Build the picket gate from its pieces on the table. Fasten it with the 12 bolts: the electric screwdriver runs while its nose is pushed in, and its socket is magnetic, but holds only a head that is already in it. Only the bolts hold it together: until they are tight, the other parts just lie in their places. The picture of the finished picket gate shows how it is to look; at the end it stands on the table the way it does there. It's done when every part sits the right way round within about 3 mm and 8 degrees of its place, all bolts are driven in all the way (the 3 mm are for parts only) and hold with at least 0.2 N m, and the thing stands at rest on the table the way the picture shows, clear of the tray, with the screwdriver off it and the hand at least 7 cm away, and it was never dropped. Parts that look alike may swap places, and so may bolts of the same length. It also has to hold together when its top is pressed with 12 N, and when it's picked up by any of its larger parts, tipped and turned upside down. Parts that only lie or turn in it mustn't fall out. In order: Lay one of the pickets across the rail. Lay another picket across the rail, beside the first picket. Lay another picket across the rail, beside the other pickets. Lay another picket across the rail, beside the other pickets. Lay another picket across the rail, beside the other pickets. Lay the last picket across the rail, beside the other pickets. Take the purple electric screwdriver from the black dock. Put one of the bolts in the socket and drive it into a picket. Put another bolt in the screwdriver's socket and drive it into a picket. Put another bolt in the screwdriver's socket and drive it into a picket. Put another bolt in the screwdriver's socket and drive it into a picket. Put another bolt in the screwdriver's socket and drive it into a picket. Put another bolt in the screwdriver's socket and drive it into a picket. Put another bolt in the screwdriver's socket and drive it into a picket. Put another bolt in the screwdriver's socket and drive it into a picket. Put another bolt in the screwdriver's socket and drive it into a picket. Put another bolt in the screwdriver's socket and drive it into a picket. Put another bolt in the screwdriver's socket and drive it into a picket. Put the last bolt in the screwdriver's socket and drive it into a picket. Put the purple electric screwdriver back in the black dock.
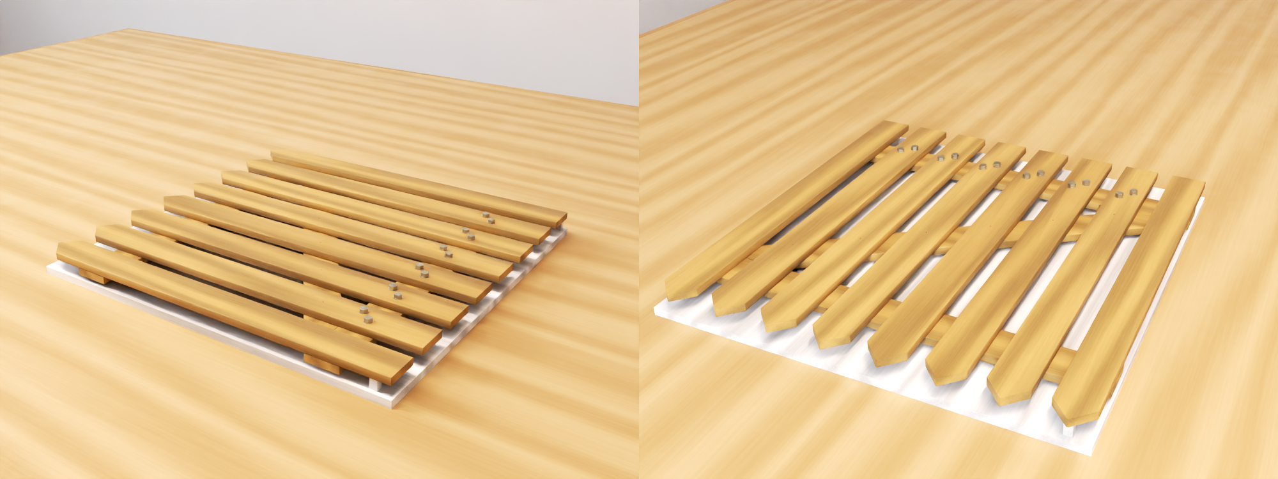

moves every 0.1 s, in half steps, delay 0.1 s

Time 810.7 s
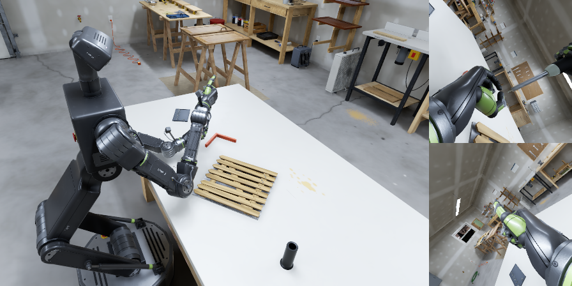C536 R493643559455491589589487544000t569593579i522538570m506532559r489529557l473538569e475699449 L500700549596476487487500401000t517464606i518442608m507457573r490461564l478460557e383711558

R514498467489504501500 L489496530502522510500l500501502
R515506466487502500500 L485494540501528514500
R515508463489502501500 L484492544502532517500
R512512463490500500500 L483494543502534517500
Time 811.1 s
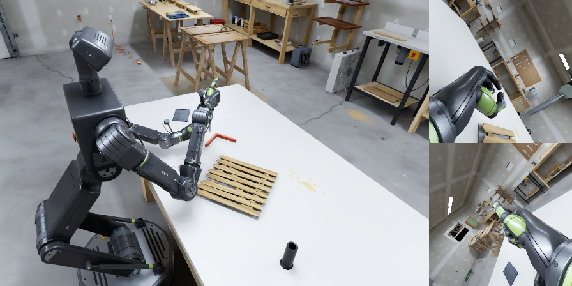C536 R496644553457497590590491542000t568593579i522538570m506532559r489529557l473538569e478698444 L498700555594484472471499404000t517463606i518442608m507457574r490460566l478461559e378707568

R514514465493500496500 L482494544503534515500
R513514462495498496500 L482494547504534517500
R512516463498498496500e513488446 L483494549506534518500
R509518464499498494500 L483496549509534518500
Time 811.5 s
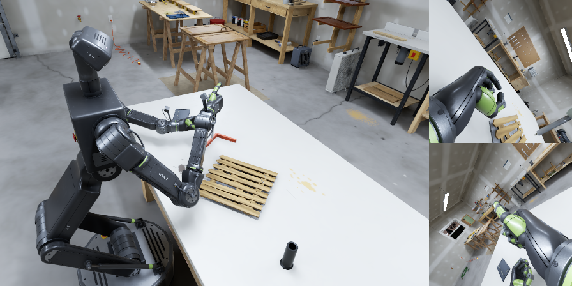C536 R499649545457502590590491543000t568593579i522538570m506532559r489529557l473538569e481696432 L494700565584497446446495416000t517463606i518442608m507457574r490460566l478461559e369691588

R508520462499498494500 L482500550512532517500
R506522464501498496500 L481502554514530517500
R505522465503500497500 L477504556519526518500
R504524467504502495500 L474506557523522519500
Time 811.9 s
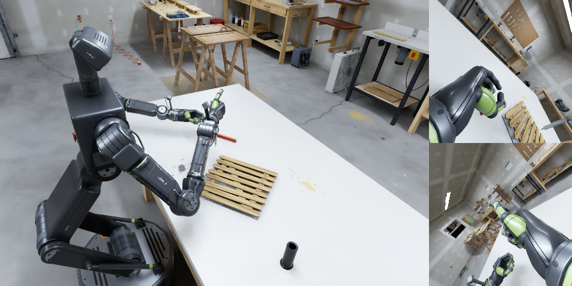C536 R501654538456502590589488543000t568593579i522538570m506532559r489529557l473538569e481695421 L489701576569514429429495429000t517463606i518442608m507457574r490460566l478461560e363686591

R501524467504502495500 L474506557526520519500
R501526467504502498500 L476508555529514518500
R501528467506504499500 L474510551532508518500
R498528467506506499500 L475512547533502519500
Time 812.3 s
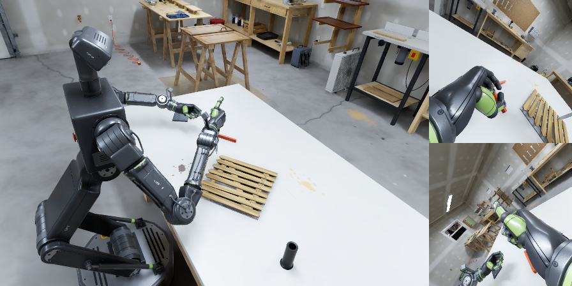C536 R502659532458500591590485541000t568593579i522538570m506532559r489529557l473538569e478696414 L484704587559535427423498436000t517463606i518442608m507457574r490460566l478461559e362681595

R497528469506508499500 L475514547532498521500
R497528469506510499500 L475516547529492521500
R496530471504510501500 L474518544528490523500
R496528471504510501500 L474518541527488524500
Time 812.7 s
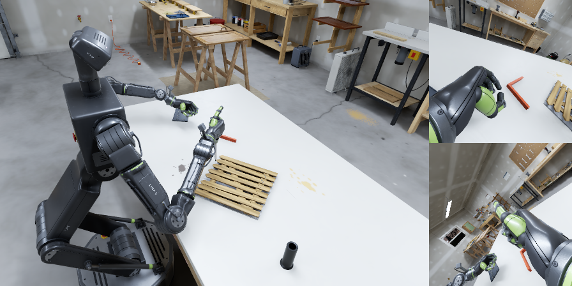C536 R502666526464495593592484535000t568593579i522538570m506532559r489529557l473538569e471699407 L478709598553559439425500434000t517463606i518442608m507457574r490460566l478461559e360669600

R496530471506512502500 L474520541524484525500
R497528472506512502500 L475522539522482523500
R496526476505510504500 L477522538521480525500
R497522485503506503500 L478522536520478526500
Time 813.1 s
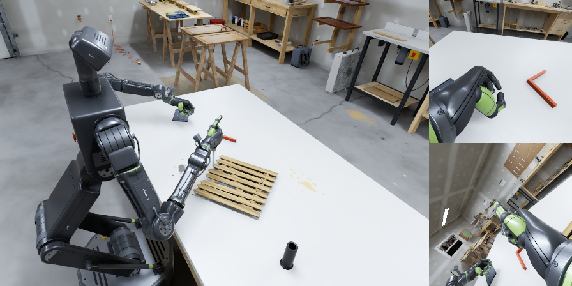C536 R501673519473490596596485525000t568593579i522538570m506532559r489529557l473538569e458704403 L472715609546579459435499424000t517463606i518442608m507457574r490460566l478461559e358665602

R498516490 L479524535517478527500
R499510494500502500500 L479524535516478528500
L479524535516478528500
R500500497 L479522532514478527500
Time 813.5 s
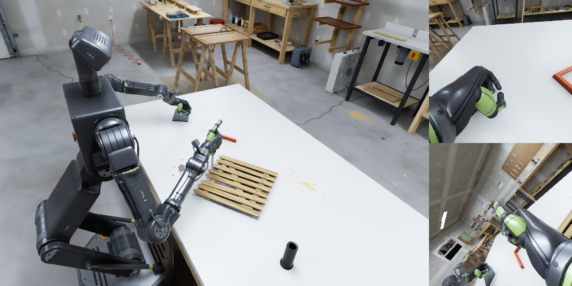C536 R501676518475489596596485523000t568593579i522538570m506532559r489529557l473538569e457705402 L468721616535590474447496415000t517463606i518442608m507457574r490460566l478461560e360667602

L478524533514478527500
R497498497 L479524532514478527500
R497498497 L479524532514476527500
L482526532513478526500e538512498
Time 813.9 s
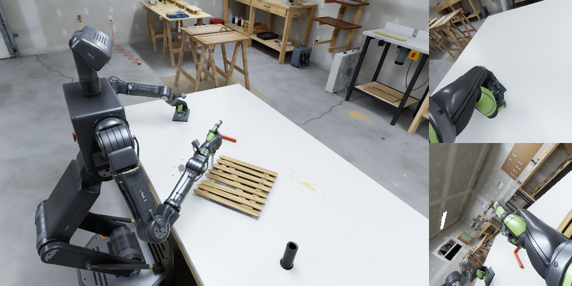C536 R501676518475489596596485523000t568593579i522538570m506532559r489529557l473538569e456705402 L462728625517598489465496406000t517463606i518442608m507457574r490460566l478461560e368671601

R500500497 L484524529512480523500
L488520521512484517500
L491514511508490512500
R498498499 L495508503
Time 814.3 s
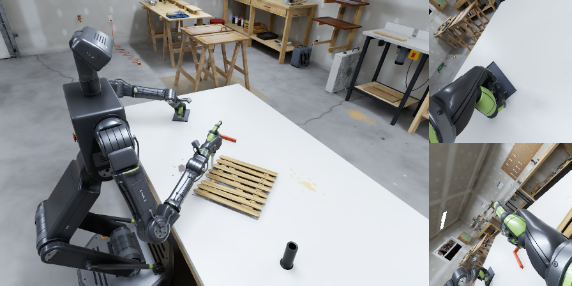C536 R502677518475489596596485523000t568593579i522538570m506532559r489529557l473538569e456705402 L459733631505600498477499403000t517463606i518442608m507457574r490460566l478461560e374673600

L497504500502498501500
R498500499 L498502499
R500500497 L500502497
hold
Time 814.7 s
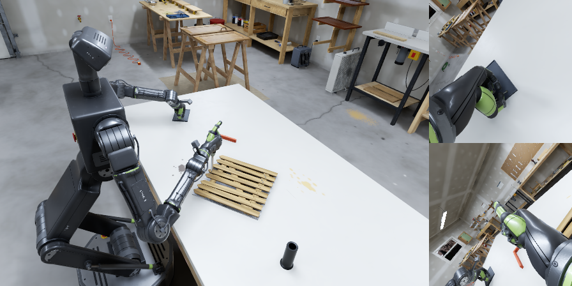C536 R501677518475489596596485523000t568593579i522538570m506532559r489529557l473538569e457705401 L458734631504600498478499403000t517463606i518442608m507457574r490460566l478461560e374674600

hold
L498498499
hold
hold
hold
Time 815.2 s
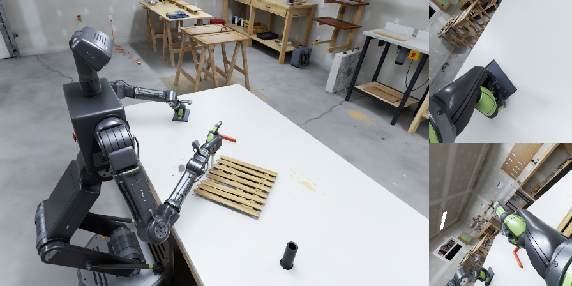C536 R502677518475489596596485523000t568593579i522538570m506532559r489529557l473538569e457705401 L458734631504600498478499403000t517463606i518442608m507457574r490460566l478461560e374674600

hold
hold
hold
hold
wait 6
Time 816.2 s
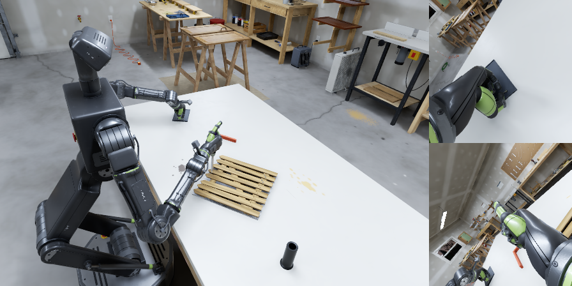C536 R502677518475489596596485523000t568593579i522538570m506532559r489529557l473538569e457705401 L458734631504600498478499403000t517463606i518442608m507457574r490460566l478461559e374674600

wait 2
R500500497
R498502496
R498502496
R498502496
R500504497
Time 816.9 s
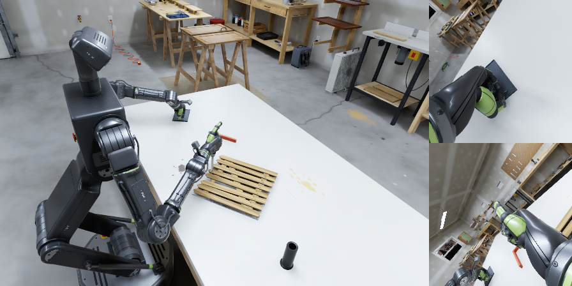C536 R501678518475489596596485523000t568593579i522538570m506532559r489529557l473538569e457704401 L458734631504600498478499403000t517463606i518442608m507457574r490460566l478461559e374674600

R500506497
R500504500
R500502503
R500498503
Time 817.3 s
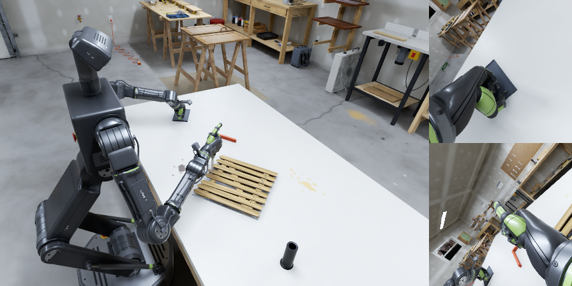C536 R502679518475489596596485523000t568593579i522538570m506532559r489529557l473538569e457704400 L458734631504600498478499403000t517463606i518442608m507457574r490460566l478461559e374674600

R500498503
R500498503
R500498503
R500496503
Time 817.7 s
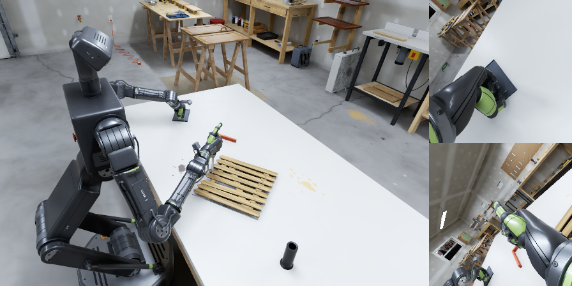C536 R502680519475489596596485523000t568593579i522538570m506532559r489529557l473538569e458704402 L458734631504600498478499403000t517463606i518442608m507457574r490460566l478461559e374674600

hold
R500498497
hold
hold
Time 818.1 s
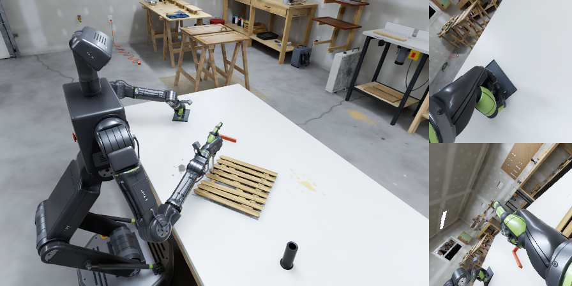C536 R502680520475489596596485523000t568593579i522538569m506532559r489529557l473538569e458704402 L458734631504600498478499403000t517463606i518442608m507457574r490460566l478461559e374674600

hold
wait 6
R500496497
R500492497
R501488496497500500500
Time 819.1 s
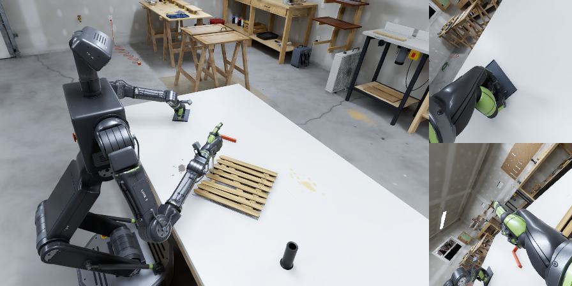C536 R502679520475489596596485523000t568593579i522538569m506532559r489529557l473538569e458704402 L458734631504600498478499403000t517463606i518442608m507457574r490460566l478461560e374674600

R509482495493500505500
R522478492490502510500
R537474489485502516500
R555476486478502521500
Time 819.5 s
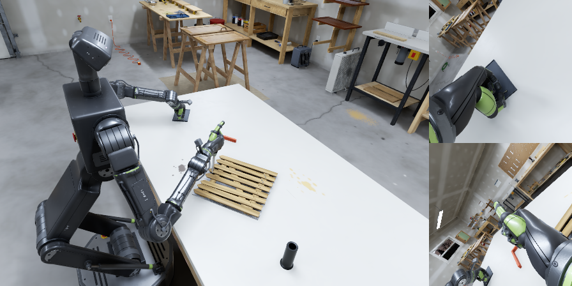C536 R506676519476493597597492523000t568593579i522538569m506532559r489529557l473538569e458705404 L458734631504600498478499403000t517463606i518442608m507457574r490460566l478461560e374674600

R572476481477500522500
R581478476478498521500
R584482473486494514500
R582488469495490506500
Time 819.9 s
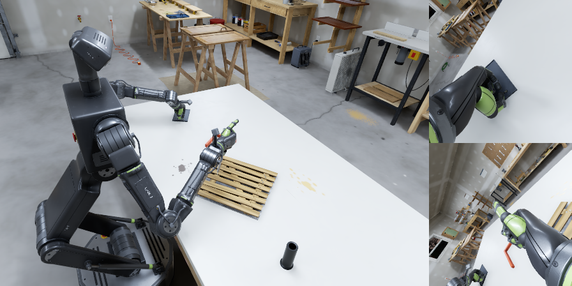C536 R522672515475504597596510524000t568593579i522538569m506532559r489529557l473538569e473696403 L458734631504600498478499403000t517463606i518442608m507457574r490460566l478461560e374674600

R579492467500490500500
R570496465508494494500
R566502464513496487500
R567510459515500484500
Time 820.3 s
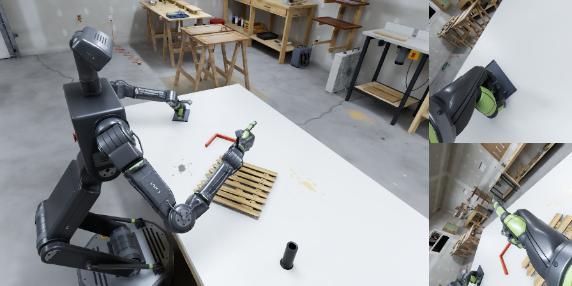C536 R536671510469502595595509530000t568593579i522538569m506532559r489529557l473538569e479689401 L459734631504600499478500403000t517463606i518442608m507457574r490460566l478461559e374674600

R567512456518504481500
R564516457519508480500
R554516462516510480500
R537512474510510485500
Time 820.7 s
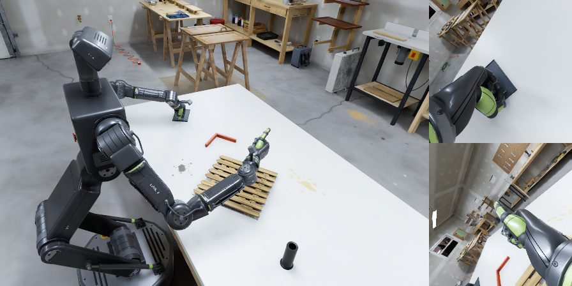C536 R551674501471493595596493528000t568593579i522538569m506532559r489529557l473538569e476697413 L458734631504600498478500403000t517463606i518442608m507457574r490460566l478461559e374674600

R520506485505506491500
R506502492
hold
R498500499
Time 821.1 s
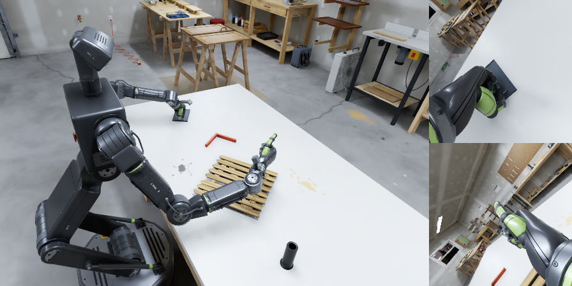C536 R557676497475489596596485524000t568593579i522538569m506532559r489529557l473538569e476699419 L458734631504600498478500403000t517463606i518442608m507457574r490460566l478461559e374674600

R497500500500500500500
R497500500
hold
hold
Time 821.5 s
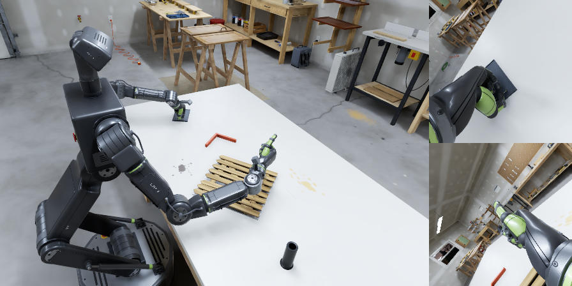C536 R557677497475489596596485523000t568593579i522538569m506532559r489529557l473538569e476699419 L458734631504600498478499403000t517463606i518442608m507457574r490460566l478461560e374674600

hold
hold
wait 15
R498500499
hold
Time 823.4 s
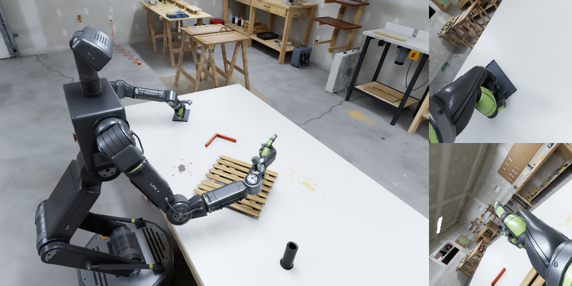C536 R557677497475489596596485523000t568593579i522538569m506532559r489529557l473538569e476699419 L458734631504600498478499403000t517463606i518442608m507457574r490460566l478461560e374674600

R497500497
hold
hold
hold
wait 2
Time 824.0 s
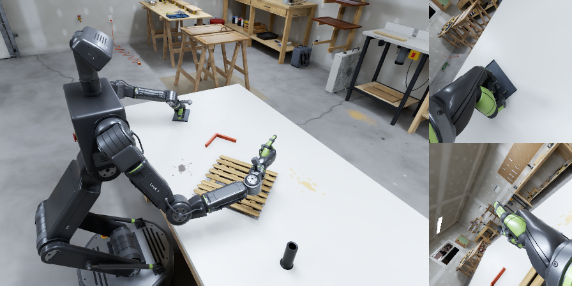C536 R557678497475489596596485523000t568593579i522538569m506532559r489529557l473538569e476699419 L458734631504600498478500403000t517463606i518442608m507457574r490460566l478461560e374674600

hold
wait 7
R498500499
R499504502
R499506502
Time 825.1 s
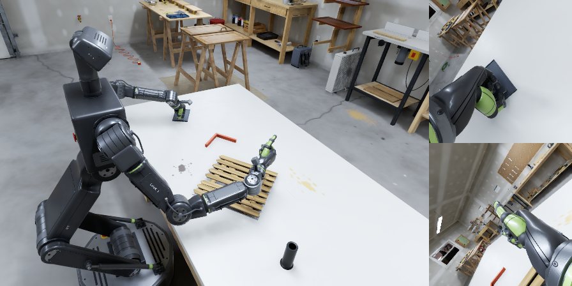C536 R557678497475489596596485523000t568593579i522538569m506532559r489529557l473538569e475699419 L458734631504600498478500403000t517463606i518442608m507457574r490460566l478461560e374674600

R500502497
R499498494
R499496494i500501495
R499498494
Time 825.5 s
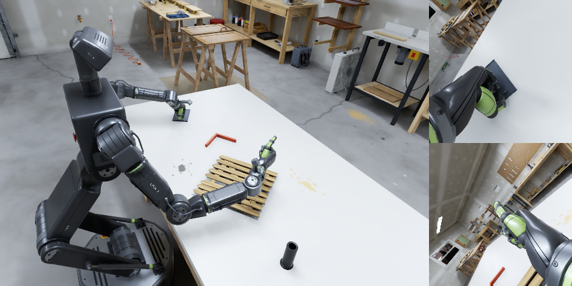C536 R557679497475489596596485523000t568593579i522538569m506532559r489529557l473538569e475700420 L458734631504600498478499403000t517463606i518442608m507457574r490460566l478461559e374674600

hold
hold
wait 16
R498498499
R498504499
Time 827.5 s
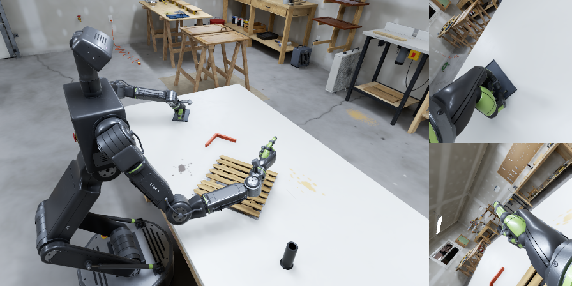C536 R557680496475489596596485523000t568593579i522537569m506532559r489529556l473538569e475700420 L458734631504600498478499403000t517463606i518442608m507457574r490460566l478461559e374674600

R500508500
R498508499
R498510499
R500498500
